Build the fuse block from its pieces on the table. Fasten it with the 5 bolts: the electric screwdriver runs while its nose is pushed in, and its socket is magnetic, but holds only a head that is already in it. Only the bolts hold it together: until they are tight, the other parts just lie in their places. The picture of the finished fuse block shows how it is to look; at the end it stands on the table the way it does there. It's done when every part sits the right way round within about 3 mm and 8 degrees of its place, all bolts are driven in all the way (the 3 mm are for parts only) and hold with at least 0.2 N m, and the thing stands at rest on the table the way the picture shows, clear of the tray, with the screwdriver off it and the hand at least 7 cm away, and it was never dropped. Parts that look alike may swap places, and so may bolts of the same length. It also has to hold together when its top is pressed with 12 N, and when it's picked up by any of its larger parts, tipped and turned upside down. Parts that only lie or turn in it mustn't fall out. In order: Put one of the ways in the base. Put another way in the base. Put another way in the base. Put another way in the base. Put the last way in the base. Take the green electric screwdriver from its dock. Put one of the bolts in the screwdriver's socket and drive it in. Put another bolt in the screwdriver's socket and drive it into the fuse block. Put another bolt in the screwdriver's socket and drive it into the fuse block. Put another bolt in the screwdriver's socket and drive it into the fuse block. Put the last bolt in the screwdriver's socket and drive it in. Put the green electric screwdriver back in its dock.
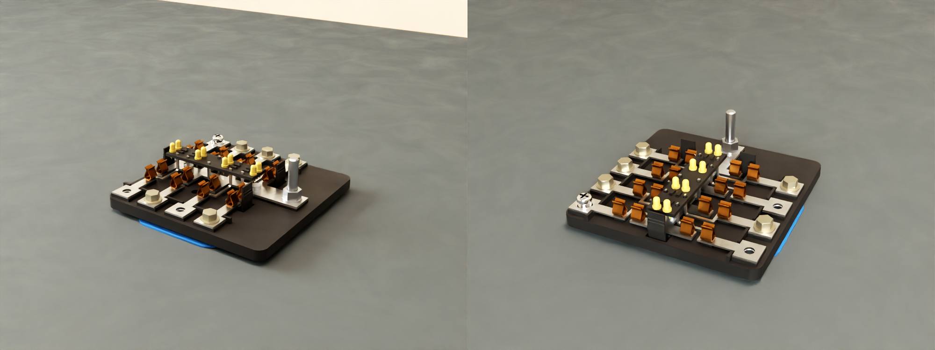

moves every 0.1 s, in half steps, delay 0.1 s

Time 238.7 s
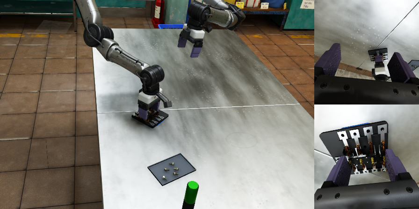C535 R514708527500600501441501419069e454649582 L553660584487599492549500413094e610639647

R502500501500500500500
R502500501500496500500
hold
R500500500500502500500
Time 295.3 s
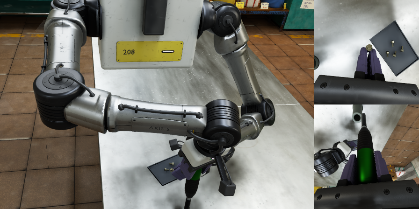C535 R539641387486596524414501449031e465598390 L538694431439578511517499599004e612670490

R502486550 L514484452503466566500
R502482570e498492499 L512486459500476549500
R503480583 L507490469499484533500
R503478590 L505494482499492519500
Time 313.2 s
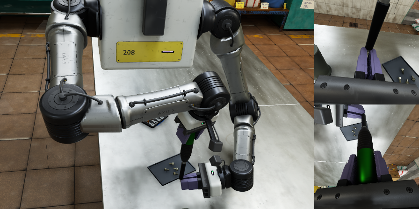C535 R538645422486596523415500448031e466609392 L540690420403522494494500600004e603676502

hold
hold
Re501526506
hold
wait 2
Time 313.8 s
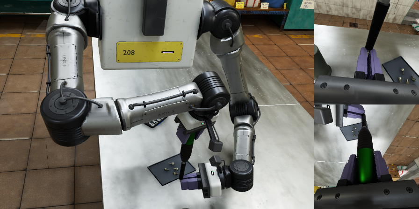C535 R538645422486596523415500448031e467612393 L540690420403522494494500600004e603676502

hold
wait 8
R500500500 L500498500500500500514
R500498500 L500498500500500500511
hold
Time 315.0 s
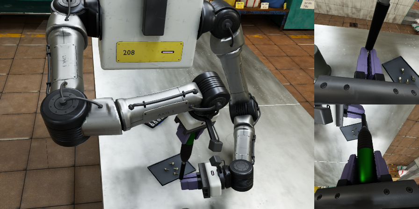C535 R538645422486596523415500448031e467612393 L540690420403522494494500600004e603676502

R500498500
hold
hold
hold
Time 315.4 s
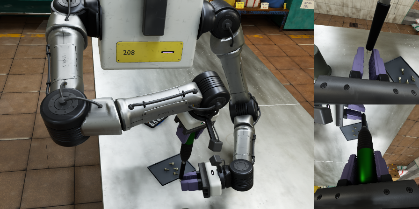C535 R538645422486596523415500448031e466612393 L540690420403522494494500600015e603676502

hold
R500496500
hold
R501492498
R501484498
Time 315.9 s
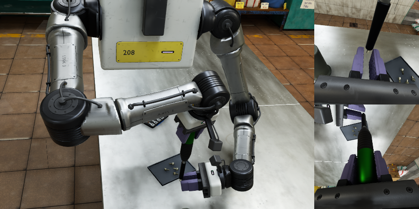C535 R538645422486596523415500448031e467612393 L540690420403522494494500600015e603676502

R500480500
R500480500
R500486500
hold
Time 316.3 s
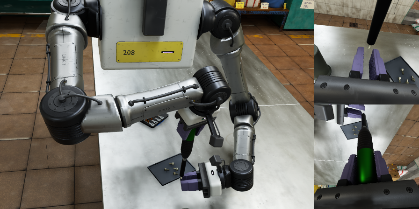C535 R538641422486596523415500448031e467610392 L540690420403522494494500600015e603676502

R500496500
hold
hold
Re502516504 Le521488495
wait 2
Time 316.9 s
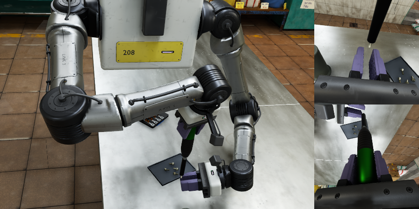C535 R538641422486596523415500448031e467611392 L540690420403522494494500600015e605676502

hold
hold
hold
hold
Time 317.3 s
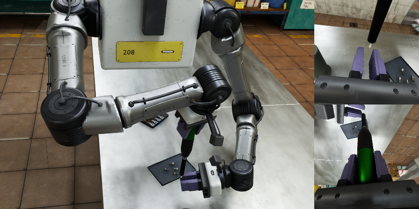C535 R538641422486596523415500448031e467612393 L540690420403522494494500600015e606675501

hold
hold
hold
hold
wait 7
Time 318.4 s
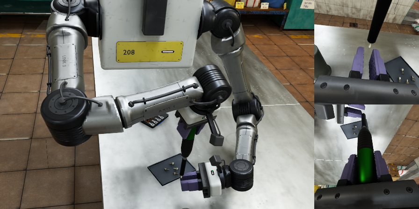C535 R538641422486596523415500448031e467612393 L540690420403522494494500600015e606675501

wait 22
R500498497
R493498493e489488495
R482498480e475474490 L500500500500504500494
R469498468e459454486 L500502503501512496500
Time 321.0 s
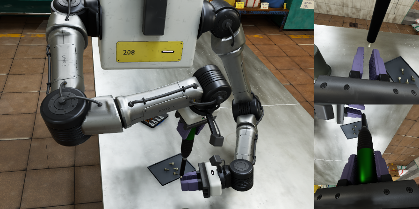C535 R538641422486596523415500448031e466611392 L540690420403522494494500600015e606675501

R456498455e444440483 L499502504500524490500
R447498443e434448486 L501504508498540482504
R442498437 L501508513496556475500
R439496433 L501508516492570470500
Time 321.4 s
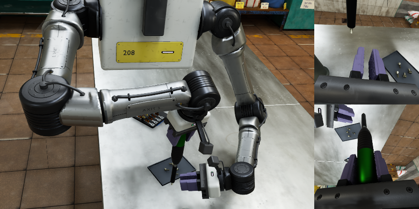C535 R528641412486596524415501448031e452601389 L540691422406530514515500599008e609672490

R439500433 L501510516487578469500
R438498435 L500508514483582469500
R440498439 L501506513476584471500e503444387
R447496446 L501506513474584474500e515422381
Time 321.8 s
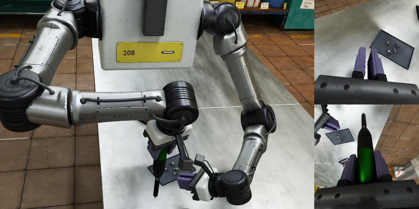C535 R517641400486596524415501448031e442600389 L540692425429549551558500581009e609668474

R459496457500502500500 L506506512472584478500e516410384
R472498470 L505506513468584483500e504418397
R482498485 L500506514465584487500e494424411
R492498494 L500506514465584495500e485440431
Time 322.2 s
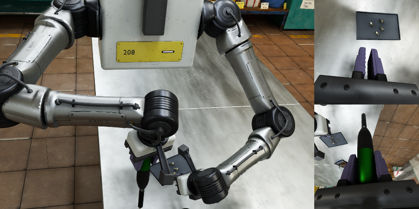C535 R508641391487596524414501449031e434599390 L541694427475570567594500535009e611652452

L501506513464582499500e484444442
L502506511465582505500e489454456
L502506511466582510500
L499504512468582514500
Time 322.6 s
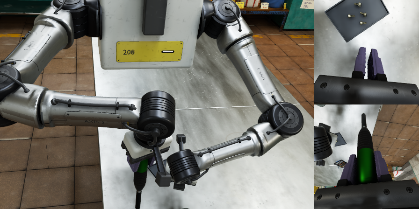C535 R507641390486596524414501449031e433599390 L541695430515587547595500469009e608639438

R500498500 L499506512469582520500
L502506511473582525500
L504508512478582528500e528476505
L500508514481582531500e537484516
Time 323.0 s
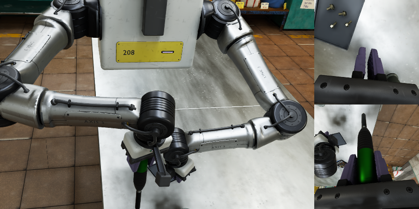C535 R507641390486596524414501449031e433599391 L541697432520597516562500421009e612635438

L500508514485582531500
L500508517490582535500
L501506516496578534500
L502506514500570532500
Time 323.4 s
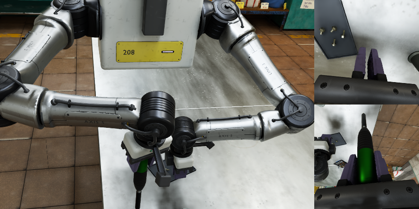C535 R507641390486596524414501449031e433599391 L541698435504600501515500401009e618633442

L501506513503556524500
L500506510503538517500
L500504507503522510500
L499502502501510506500
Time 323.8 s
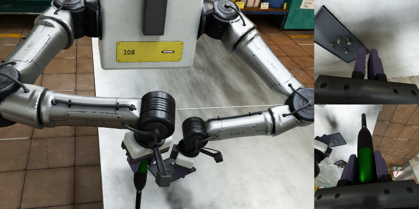C535 R507641390486596524414501449031e433599391 L541699438487599504475500403009e625629445

hold
L500500500500500500500
hold
hold
B492500500
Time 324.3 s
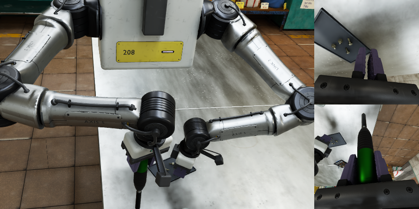C535 R507641390486596524414501449031e433599391 L541700438485599505470500405009e625629446

B477500500
B460500500
B451501500
B452501500
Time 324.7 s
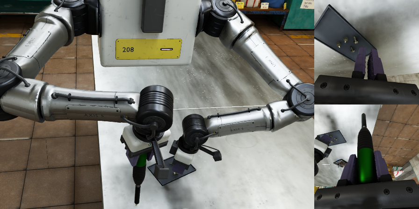C535 R506640397486596524414500449031e431599398 L540699445485599504470500404009e624629454

B463500500
B480500499
hold
hold
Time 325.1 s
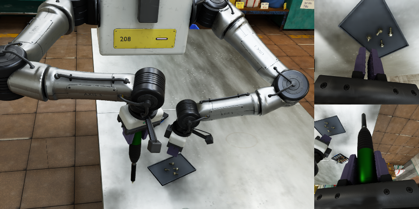C535 R502641414486596524414501449031e428599414 L536700462485599505470500404009e621629469

hold
hold
hold
hold
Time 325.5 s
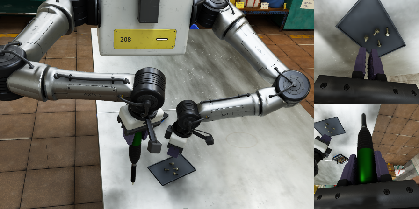C535 R503641413486596524414501449031e428599413 L537700461485599505470500405009e621629468

hold
hold
hold
hold
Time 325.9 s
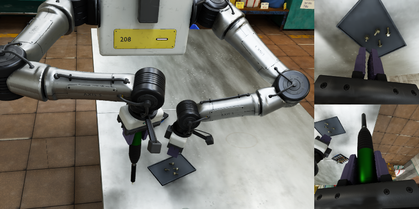C535 R503641413486596524414501449031e428599414 L537700461485599505470500405009e621629469

hold
hold
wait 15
L493512503
L483534507
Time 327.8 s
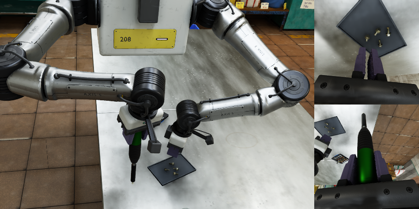C535 R503641413486596524414501449031e428599414 L537700461485599505470500405009e620630469

L476550510500502500500
L481550506
L493542503
L500532500
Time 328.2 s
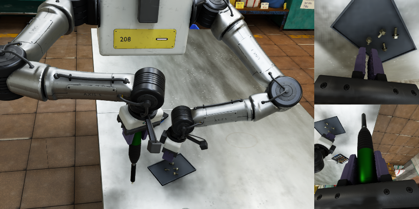C535 R502641413486596524414500449031e428599414 L533709462485599505469500405009e616636469

L500520500500500500491
L498510499
L500502500
hold
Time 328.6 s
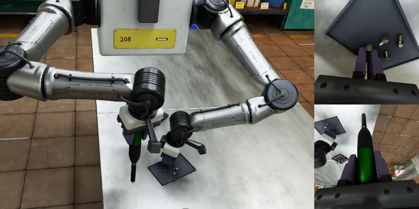C535 R503641413486596524414501449031e428599414 L533713462485599505469500405005e615637469

hold
hold
hold
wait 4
Le507528529
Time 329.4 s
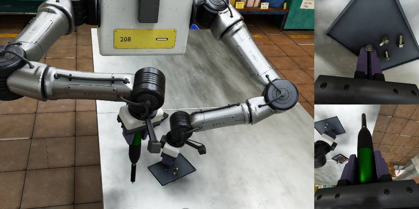C535 R503641413486596524414501449031e428599414 L533713463485599505469500405004e615637469

hold
hold
hold
hold
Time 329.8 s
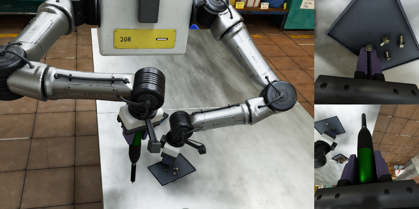C535 R503641413486596524414501449031e428599414 L533713463485599505469500405004e616641473

hold
hold
hold
hold
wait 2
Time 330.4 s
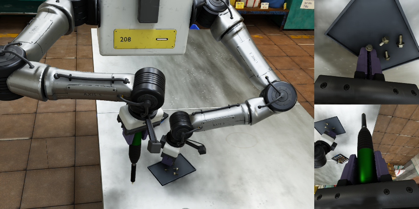C535 R503641413486596524414501449031e428599414 L533713463485599505469500405004e616641473

hold
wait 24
L500496500
L500486500
L501472498500506497500
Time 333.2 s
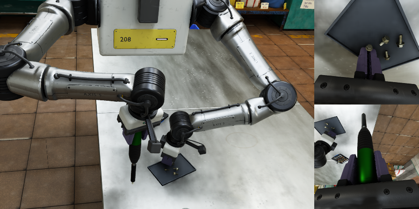C535 R503641413486596524414501449031e428599414 L533713463485599505469500405004e616641473

L502458497495520489500
R500498503 L503452495491538481500
R505500511 L507458493483560471500
R513506526 L511464488475574466500
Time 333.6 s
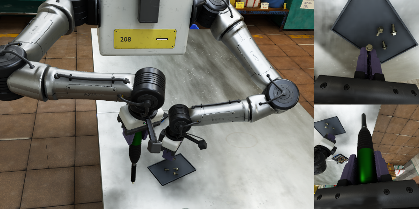C535 R503641413486596524414501449031e428599414 L533705462492600503457499410004e615636468

R521512547 L515470486468580465500
R528516564 L518474485465582470500e464454450
R536520581 L518480485461580475500
R542522590 L517480483459580481500e497468483
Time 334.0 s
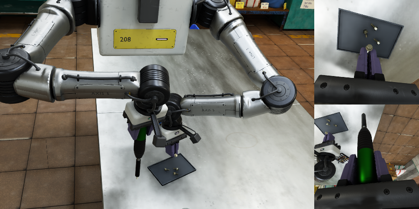C535 R507644424486596523414500449031e433603413 L536698459512597477412499452004e606625455

R543522596 L517482483456582489500e536496523
R543522596 L520484485455582495500e576516563
R544524597 L522488486453580504500e603520594
R542520590 L521488483456580511500e615506618
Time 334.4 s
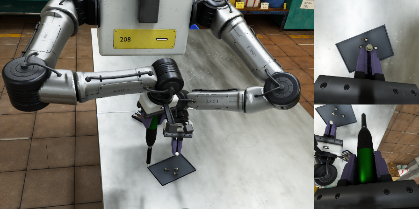C535 R516649443486596523414500449031e445607413 L539694456495584445400500509004e618626465

R536520577 L521490481457578516500e617496633
R528514561 L522488479458578522500e600478626
R519510543 L522488479464574526500
R512504525 L521488481470570528500
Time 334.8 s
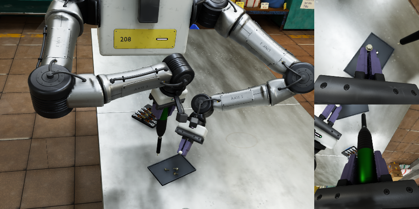C535 R522652457486596523414500449031e454611414 L543692453459565436416500554004e635625483

R505502511 L518492485481552521500
L515498493491532513500
L508498496496518509500
L506498495497516508500
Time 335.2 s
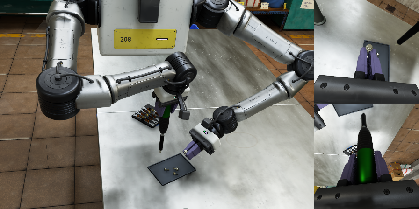C535 R524653461487596524414501449031e457612415 L546690450427547450443500582004e643624501

R501498498 L505496493497516508500
L507498493495514507500
L509500494495514507500
L511498495495514507500
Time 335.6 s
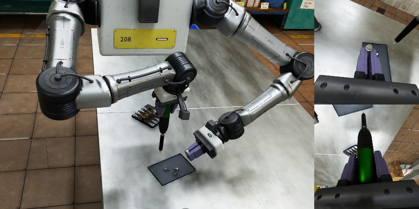C535 R524653461487596524414501449031e457612415 L548690449420543458453500588004e642635516

L511494491496516509500
L511492488496514509500
hold
L501498498499502502500
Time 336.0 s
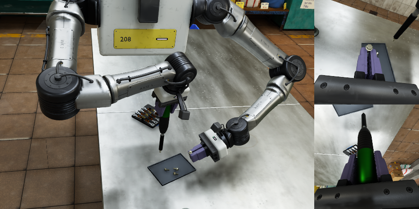C535 R524653461487596524414501449031e457612415 L550689448414537465462499592004e639640520

hold
hold
hold
B494500500
B484500500
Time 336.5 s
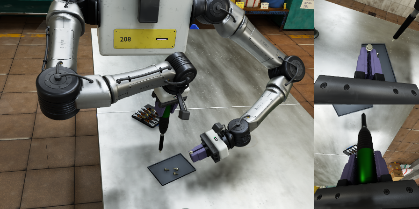C535 R524653461486596524414501449031e457612415 L550689448414537465462500593004e639641521

B472500500
B461500500
B451500500
B443501500
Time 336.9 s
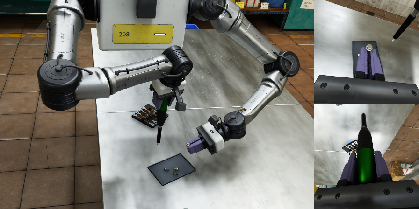C535 R521653472487596524414501449031e455612424 L547689460414537465463500593004e637641530

B437501500
B432500501
B429500501
B429501500
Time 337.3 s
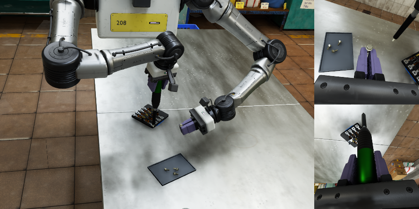C535 R516653502486596524414500449031e448612456 L542689489414537465462500593004e631641563

B431501500
B435501500
B441501500
B449500500
